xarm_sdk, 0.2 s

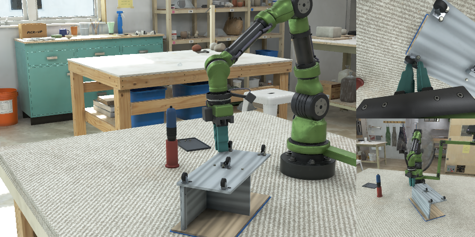R 335 17 139, -4 5 -100, 27 96 4, 12. Camera 1087 1149 540, -46 -85 -23, -88 48 -2
arm.set_servo_cartesian([335.1, 16.6, 138.7, 178.0, -2.8, 164.3])
arm.set_gripper_position(110)

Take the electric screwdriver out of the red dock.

arm.set_servo_cartesian([335.0, 16.6, 142.7, 178.0, -2.8, 164.3])
arm.set_gripper_position(191)
